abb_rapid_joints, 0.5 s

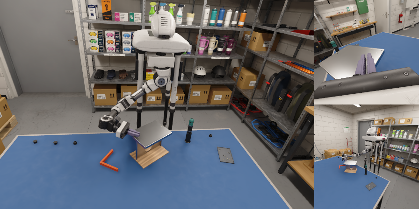R joints 88 52 -71 87 -50 85 -76, 699 -182 975, 32 93 -15, 95 -33 1, 6. Torso joints 678. Base. Camera 1573 -202 1700, -86 12 -50, 10 99 7
MoveAbsJ [87.9,52.4,-70.9,87.5,-50.0,85.1,-75.9], vmax, fine, tool0;
g_MoveTo 6.1;
Set_torso [678.5];
Set_base [0.0,0.0,0.0];

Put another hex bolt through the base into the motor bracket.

MoveAbsJ [87.6,52.4,-70.9,86.8,-50.1,85.2,-76.3], vmax, fine, tool0;
g_MoveTo 0.0;
